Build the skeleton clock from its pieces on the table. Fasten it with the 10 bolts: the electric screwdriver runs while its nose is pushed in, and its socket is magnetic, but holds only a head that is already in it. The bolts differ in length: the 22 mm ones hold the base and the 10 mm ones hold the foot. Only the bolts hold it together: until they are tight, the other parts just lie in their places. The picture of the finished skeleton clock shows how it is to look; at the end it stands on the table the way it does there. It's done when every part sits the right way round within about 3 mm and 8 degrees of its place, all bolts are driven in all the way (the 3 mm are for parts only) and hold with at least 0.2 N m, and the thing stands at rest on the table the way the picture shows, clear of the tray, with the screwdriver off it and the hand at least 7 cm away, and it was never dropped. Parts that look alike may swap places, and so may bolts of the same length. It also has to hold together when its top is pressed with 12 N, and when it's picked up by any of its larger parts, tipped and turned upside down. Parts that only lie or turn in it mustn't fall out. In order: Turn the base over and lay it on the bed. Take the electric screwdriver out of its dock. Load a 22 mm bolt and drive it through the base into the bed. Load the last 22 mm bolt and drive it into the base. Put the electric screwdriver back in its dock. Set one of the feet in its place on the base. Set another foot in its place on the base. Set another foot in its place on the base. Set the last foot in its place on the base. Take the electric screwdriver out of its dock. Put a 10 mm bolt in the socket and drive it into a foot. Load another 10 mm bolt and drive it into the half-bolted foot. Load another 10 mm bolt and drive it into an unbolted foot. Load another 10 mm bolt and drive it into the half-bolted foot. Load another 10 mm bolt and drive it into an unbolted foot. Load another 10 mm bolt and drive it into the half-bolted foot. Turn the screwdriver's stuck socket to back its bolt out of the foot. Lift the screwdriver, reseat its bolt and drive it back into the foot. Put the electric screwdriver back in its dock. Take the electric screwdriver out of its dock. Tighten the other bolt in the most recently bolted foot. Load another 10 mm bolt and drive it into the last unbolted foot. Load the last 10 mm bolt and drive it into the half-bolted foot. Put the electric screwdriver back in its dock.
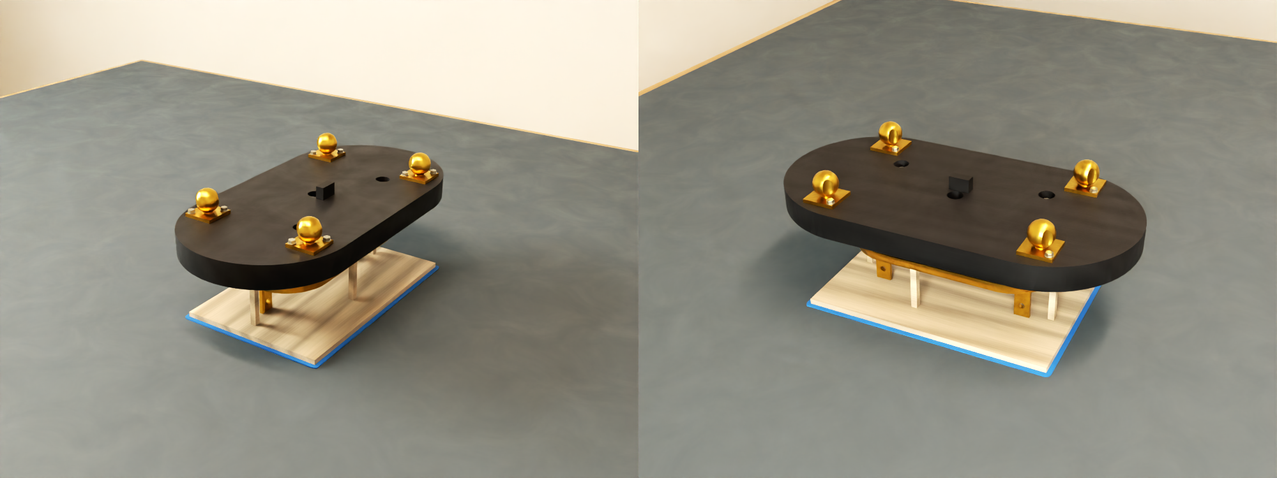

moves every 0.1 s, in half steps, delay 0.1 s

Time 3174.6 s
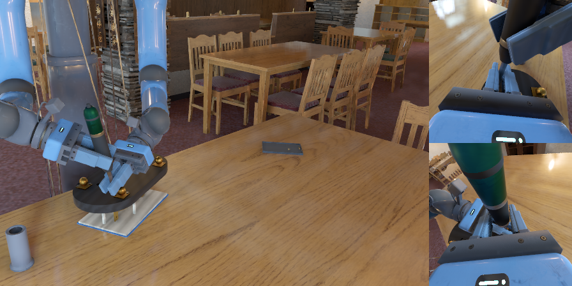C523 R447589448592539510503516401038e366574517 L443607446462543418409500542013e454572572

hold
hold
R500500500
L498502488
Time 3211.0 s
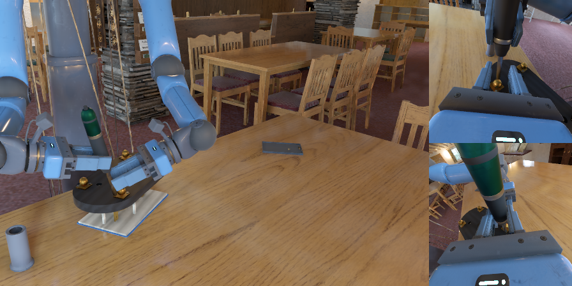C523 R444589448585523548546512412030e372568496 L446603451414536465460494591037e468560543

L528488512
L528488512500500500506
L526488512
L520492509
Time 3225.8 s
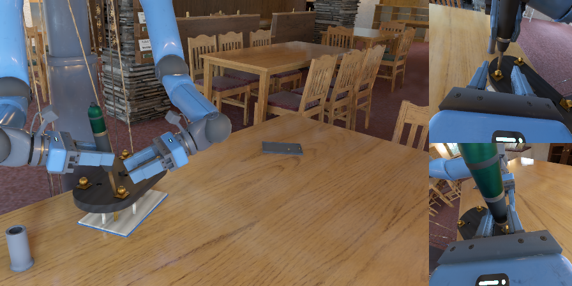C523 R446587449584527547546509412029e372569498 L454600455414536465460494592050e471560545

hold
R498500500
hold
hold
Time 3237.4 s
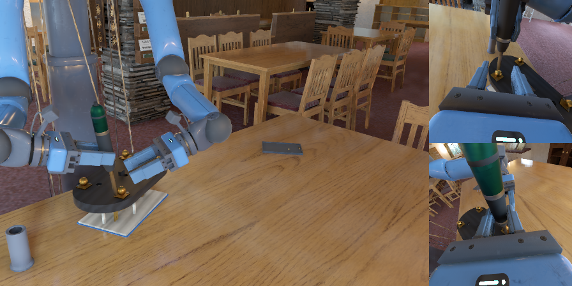C523 R446587449585527546546509411029e372569498 L454600455414536465460494591050e471560545

R496502501
hold
hold
hold
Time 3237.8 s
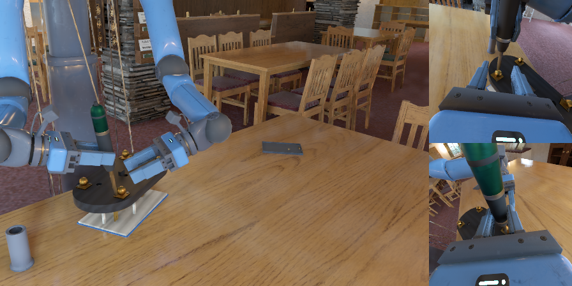C523 R446587449584527546546509412029e372569498 L454600455414536465460494591050e471560545

hold
R496500501
R496498501
R498496500
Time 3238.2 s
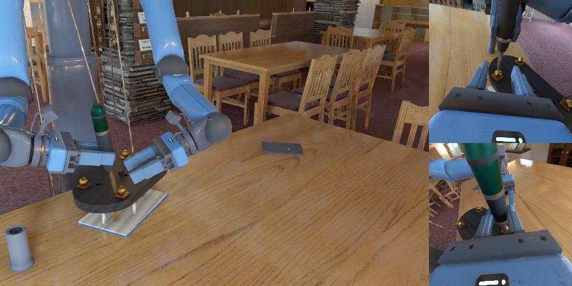C523 R446587449585527546546509411030e372569498 L454600455414536465460494591050e471560545

R496494501
R496492501
hold
R496494501
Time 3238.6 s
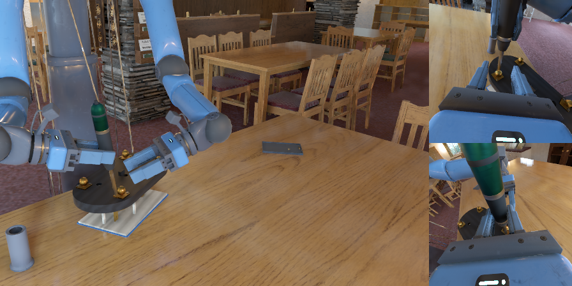C523 R446586449584527546546509412030e372569498 L454600455414536465460494591050e471560545

R496494499
R498494498
R500492498
R500490500
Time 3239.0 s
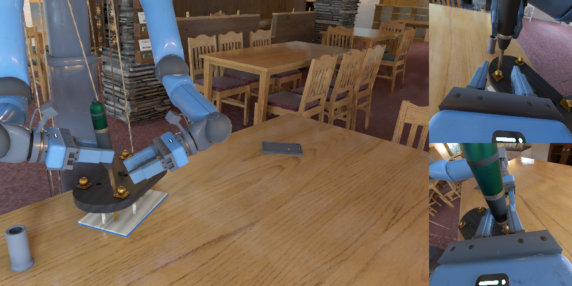C523 R446585449584528546546510412030e372569498 L454600455414536465460494592050e471560545

hold
hold
hold
hold
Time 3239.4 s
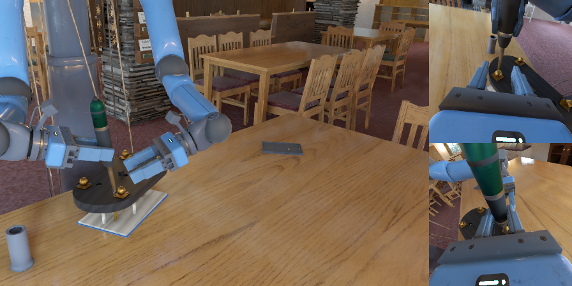C523 R446585449584528546546509412030e372569498 L454600455414536465460494592050e471560545

R500498500
hold
hold
hold
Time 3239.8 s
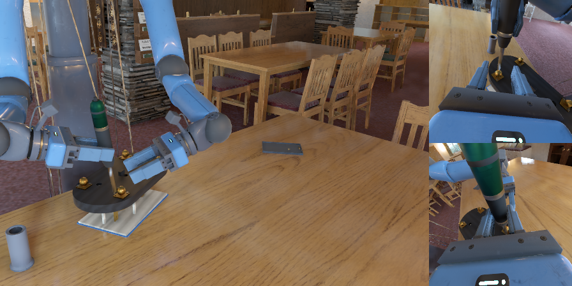C523 R446585449584528546546509412030e372569498 L454600455414536465460494591050e471560545

hold
hold
hold
hold
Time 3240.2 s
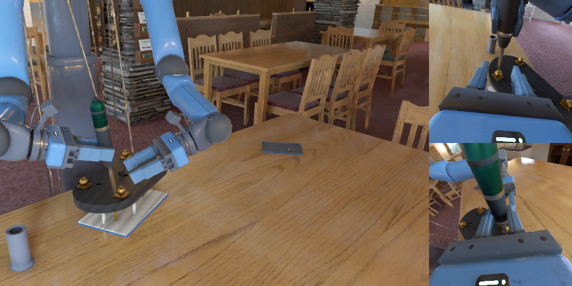C523 R446585449584528546546509412030e372569498 L454600455414536465460494591050e471560545

hold
hold
hold
hold
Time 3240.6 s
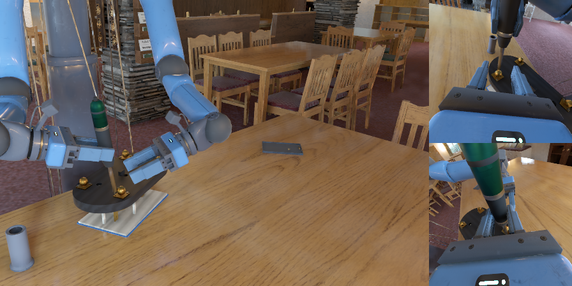C523 R446585449584528546546509412030e372569498 L454600455414536465460494591050e471560545

hold
hold
hold
hold
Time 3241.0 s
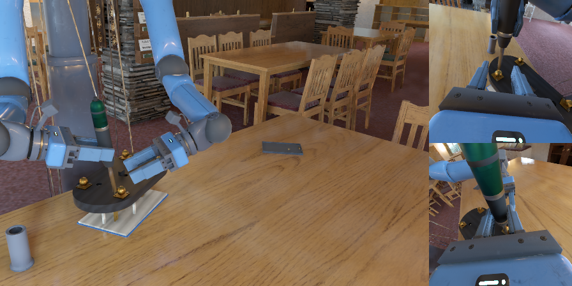C523 R446585449584528546546509412030e372569498 L454600455414536465460494591050e471560545

hold
hold
hold
hold
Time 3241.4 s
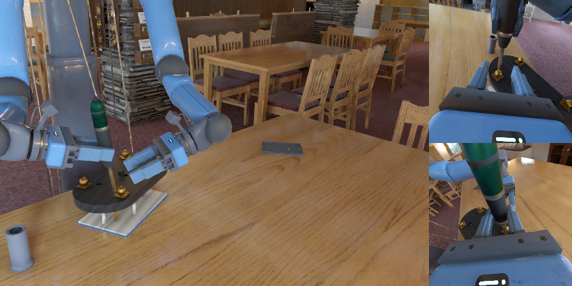C523 R446585449584528546546509412030e372569498 L454600455414536465460494591050e471560545

hold
hold
hold
hold
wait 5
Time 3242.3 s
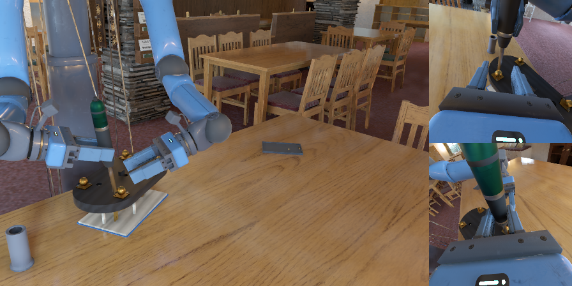C523 R446585449584528546546509412030e372569498 L454600455414536465460494591050e471560545

hold
hold
hold
hold
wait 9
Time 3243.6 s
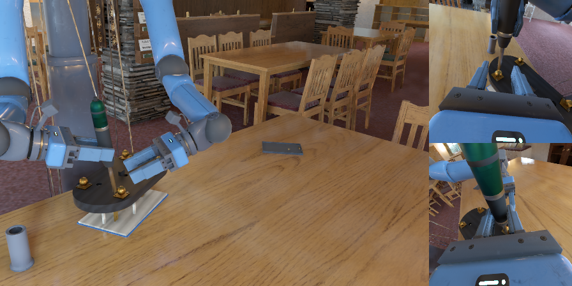C523 R446585449584528546546509412030e372569498 L454600455414536465460494591050e471560545

hold
hold
hold
hold
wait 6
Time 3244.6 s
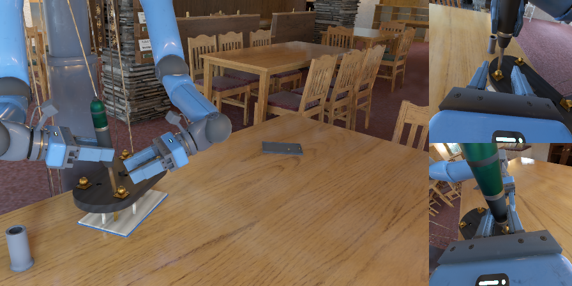C523 R446585449584528546546509412030e372569498 L454600455414536465460494591050e471560545

hold
hold
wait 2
R500496500
R498490500
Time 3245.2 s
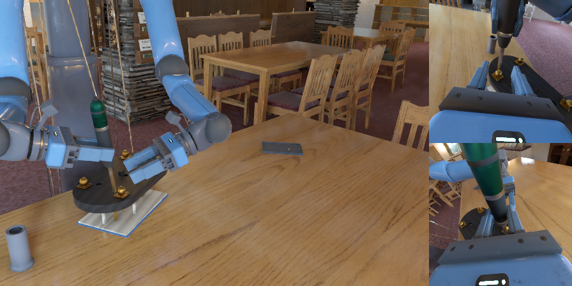C523 R446585449584528546546509412030e372569498 L454600455414536465460494591050e471560545

R498486500
R498484500
R498484500
R498484500
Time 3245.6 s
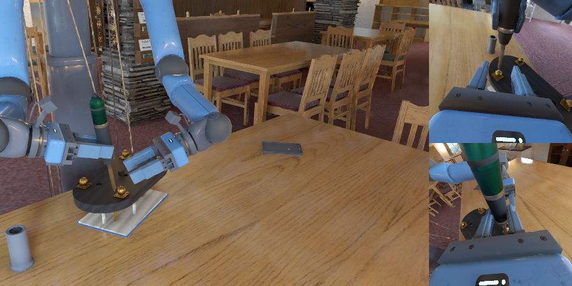C523 R446582449584528546546509412030e372569498 L454600455414536465460494591050e471560545

R498486502498500500500
R499486504494500503500
R499484508492500503500
R500486510490500503500
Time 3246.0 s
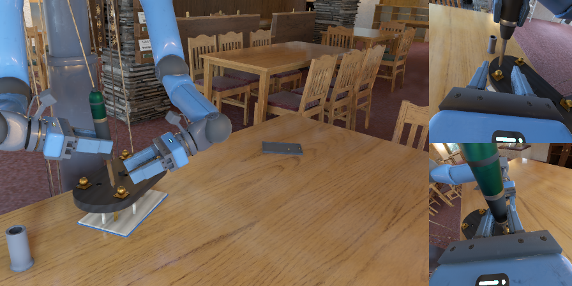C523 R445580449584530546546508411030e372569498 L454600455414536465460494591050e471560545

R500488512491500505500
R502488512491500505500
R502488512491500505500
R500488512492500503500
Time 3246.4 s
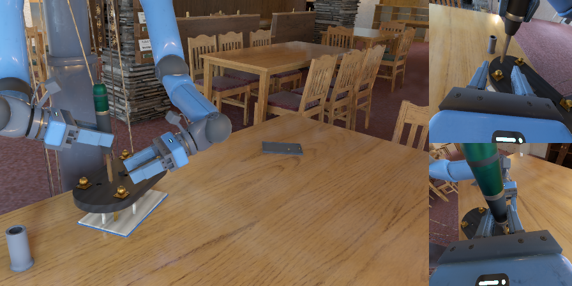C523 R446577451582537543545503411030e372570501 L454600455414536465460494592050e471560545

R500490510494500503500
R499492506
hold
hold
